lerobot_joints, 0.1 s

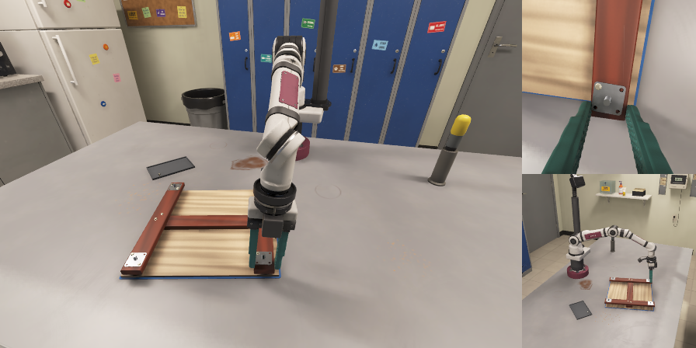R joints -9 67 48 -26 71 -24, 567 68 42, 8 -9 -99, -29 95 -11, 38. Camera 867 158 434, -81 -26 -52, -29 96 -2
{"j1.pos": -9.2, "j2.pos": 67.4, "j3.pos": 48.2, "j4.pos": -26.1, "j5.pos": 71.2, "j6.pos": -24.3, "grip.pos": 48}

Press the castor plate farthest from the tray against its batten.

{"j1.pos": -9.2, "j2.pos": 67.5, "j3.pos": 48.2, "j4.pos": -26.0, "j5.pos": 71.1, "j6.pos": -24.3, "grip.pos": 30}
